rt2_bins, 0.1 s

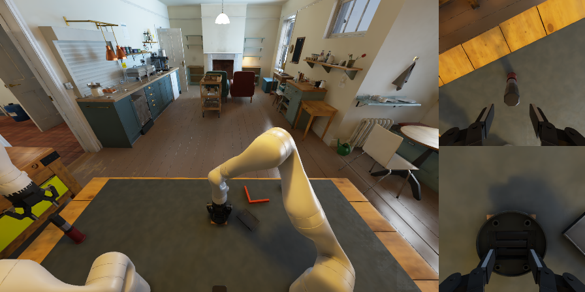R 381 2 55, -2 0 -100, -8 -100 0, 54. L 271 731 276, 0 0 -100, 91 -42 0, 57. Camera -72 0 843, 82 0 -58, 0 -100 0

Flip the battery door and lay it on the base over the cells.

0 129 127 137 128 128 127 64 128 128 128 128 128 128 86
